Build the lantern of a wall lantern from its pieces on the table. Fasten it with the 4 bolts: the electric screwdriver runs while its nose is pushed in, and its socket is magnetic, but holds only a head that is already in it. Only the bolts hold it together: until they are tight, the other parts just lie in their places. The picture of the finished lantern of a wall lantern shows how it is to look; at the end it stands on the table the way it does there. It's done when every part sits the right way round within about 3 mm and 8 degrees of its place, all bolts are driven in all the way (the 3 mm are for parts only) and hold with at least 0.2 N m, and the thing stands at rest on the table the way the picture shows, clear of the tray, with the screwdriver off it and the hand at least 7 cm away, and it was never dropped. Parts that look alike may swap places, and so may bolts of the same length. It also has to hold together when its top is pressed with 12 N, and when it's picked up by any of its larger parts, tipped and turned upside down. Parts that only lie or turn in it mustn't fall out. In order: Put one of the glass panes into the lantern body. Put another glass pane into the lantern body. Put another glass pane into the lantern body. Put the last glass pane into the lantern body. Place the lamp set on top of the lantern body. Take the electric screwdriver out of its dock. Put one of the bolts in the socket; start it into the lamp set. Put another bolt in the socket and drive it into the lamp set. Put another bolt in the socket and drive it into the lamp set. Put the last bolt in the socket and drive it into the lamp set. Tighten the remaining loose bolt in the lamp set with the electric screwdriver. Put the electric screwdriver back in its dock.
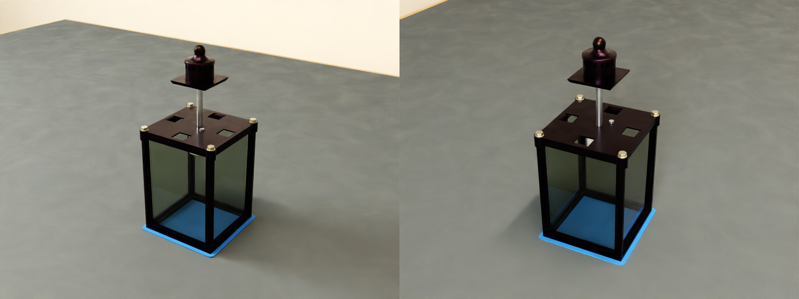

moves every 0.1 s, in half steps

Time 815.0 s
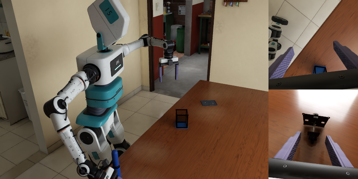C525 R492732452582552477473500404058e406634497 L556682677500600500598500521110e518621742

R525514494
R522510497
R518510495
R517510496
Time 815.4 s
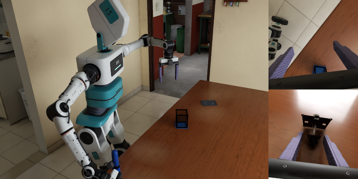C525 R497734451582552477473500404056e408638497 L556682677500600500598500521110e518621742

R515510494
R510506498
R504502499
hold
R500500500500500500460
R500500500500500500460
R500500500500500500460
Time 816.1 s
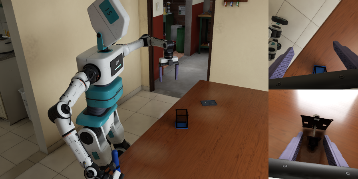C525 R499735451582552477473500404056e410640497 L556682677500600500598500521110e518621742

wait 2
R500500500500500500490
R500500500500500500490
R500500500500500500490
hold
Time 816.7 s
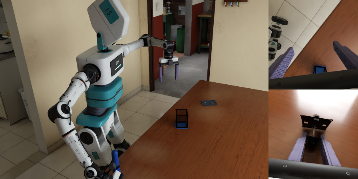C525 R499735451582552477473500404035e410640497 L556682677500600500598500521110e518621742

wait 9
R500496500
R500490500
R499484498
R499480498
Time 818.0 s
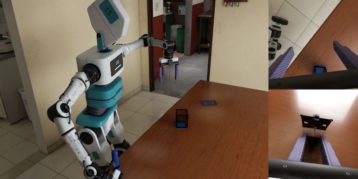C525 R499733450582552477473500404035e409639497 L556682677500600500598500521110e518621742

R500476500
R500470500
R500468500
R500472500
